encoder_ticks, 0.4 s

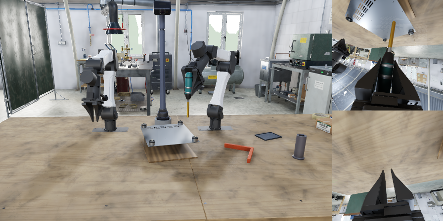R joints -5 -16 114 60 90 0, 307 -322 139, 37 -3 -93, 9 100 0, 18. L joints 38 -26 106 48 88 -1, 292 112 258, 60 -51 -62, 64 76 0, 33. Camera 1451 -45 502, -96 4 -27, 4 100 0
1989,1866,3348,2731,3070,2045,18,2482,1750,3254,2598,3053,2037,33

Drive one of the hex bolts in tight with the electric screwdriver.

1989,1866,3348,2731,3070,2045,18,2638,1676,3320,2606,3067,2048,23
